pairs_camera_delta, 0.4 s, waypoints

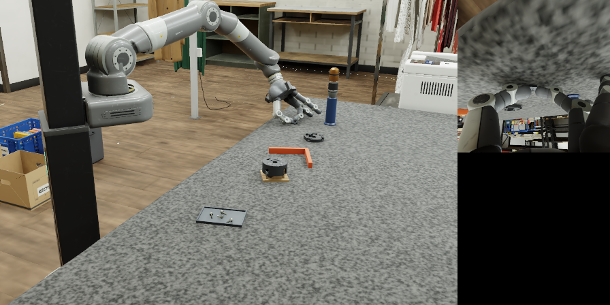R 263 -124 1912, 39 92 -10, 80 -28 52, 7, tips 0 -17 158, 30 123 158, 0 13 160, -30 115 165. Base. Camera 1339, 0 -93 -36

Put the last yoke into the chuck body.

position x=+1 y=-19 z=-9 rotation rx=-0.6 ry=-0.2 rz=+0.4 grip=-7 thumb thumb_x=+0 thumb_y=+3 thumb_z=-2 index index_x=+0 index_y=-13 index_z=+9 middle middle_x=+0 middle_y=-4 middle_z=-2 ring ring_x=+0 ring_y=-6 ring_z=+4 | base forward=+0 left=+0 turn_left=+0.0
